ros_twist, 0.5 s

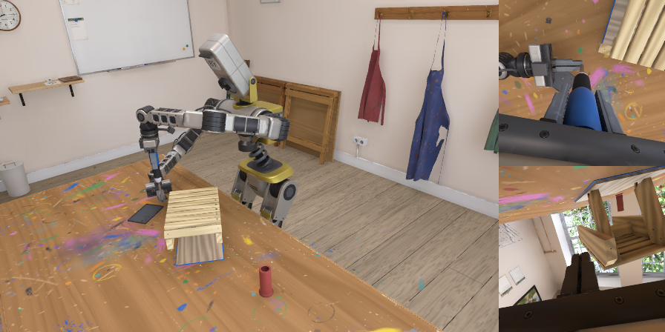R 467 -69 107, 33 94 -7, -94 33 0, 2. L 470 -60 279, 0 0 -100, 53 85 0, 36. Base. Camera 992 1244 868, -55 -72 -42, -77 63 -6

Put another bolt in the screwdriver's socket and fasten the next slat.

right_twist: {linear: {x: 0.001, y: -0.001, z: -0.001}, angular: {x: 0.00, y: -0.01, z: 0.02}}
right_gripper: {position: 0.005}
left_twist: {linear: {x: -0.001, y: 0.001, z: 0.005}, angular: {x: 0.00, y: 0.00, z: 0.00}}
left_gripper: {position: 0.026}
cmd_vel: {linear: {x: 0.000, y: 0.000}, angular: {z: 0.000}}
